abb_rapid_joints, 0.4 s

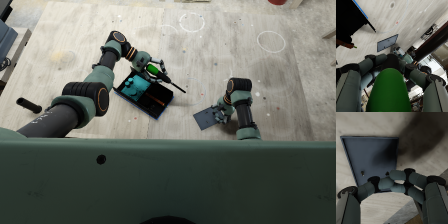R joints 3 5 83 11 -99 149, 381 -246 47, -22 10 -97, -84 -52 13, 0, tips 0 -6 128, 12 4 130, -12 4 130. L joints 40 -2 36 51 -97 110, 538 34 185, -28 -79 -55, 49 -61 62, 20, tips 0 19 145, 12 -17 146, -12 -19 146. Torso joints 855. Base. Camera 111 0 830, 36 0 -93, 1 -100 0
T_ROB_R: MoveAbsJ [2.9,4.8,83.3,10.9,-98.6,148.9], vmax, fine, tool0;
T_ROB_R: g_MoveTo 0.0;
T_ROB_R: Set_thumb [0.0,-5.7,128.3];
T_ROB_R: Set_index [11.5,4.2,129.7];
T_ROB_R: Set_middle [-11.5,3.7,129.9];
T_ROB_L: MoveAbsJ [40.4,-1.9,36.0,51.5,-96.6,110.2], vmax, fine, tool0;
T_ROB_L: g_MoveTo 19.8;
T_ROB_L: Set_thumb [0.0,19.0,144.6];
T_ROB_L: Set_index [11.5,-16.6,145.9];
T_ROB_L: Set_middle [-11.5,-19.2,145.7];
Set_torso [855.0];
Set_base [0.0,0.0,0.0];

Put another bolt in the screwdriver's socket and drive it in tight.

T_ROB_R: MoveAbsJ [5.2,4.6,80.8,14.3,-99.1,139.2], vmax, fine, tool0;
T_ROB_R: Set_thumb [0.0,-4.7,127.1];
T_ROB_R: Set_index [11.5,4.1,129.0];
T_ROB_R: Set_middle [-11.5,2.1,129.0];
T_ROB_L: MoveAbsJ [40.4,-1.9,36.1,51.5,-96.7,110.3], vmax, fine, tool0;
T_ROB_L: g_MoveTo 5.0;
T_ROB_L: Set_thumb [0.0,-10.9,128.8];
T_ROB_L: Set_index [11.5,6.8,135.6];
T_ROB_L: Set_middle [-11.5,7.9,133.6];
